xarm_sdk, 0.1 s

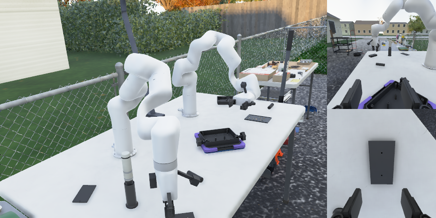R 566 -623 82, -1 0 -100, 68 -73 -1, 66. L 490 130 195, 0 -100 0, -100 0 0, 66. Camera 1039 -1213 677, -59 74 -32, 80 60 -7
right.set_servo_cartesian([566.2, -623.5, 81.9, -179.7, 0.2, 42.8])
right.set_gripper_position(627)
left.set_servo_cartesian([490.4, 129.5, 195.4, 62.8, -89.8, 27.0])
left.set_gripper_position(627)

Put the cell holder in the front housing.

right.set_servo_cartesian([566.2, -623.3, 79.0, -179.7, 0.2, 42.7])
left.set_servo_cartesian([490.4, 129.6, 195.4, 65.7, -89.8, 24.1])
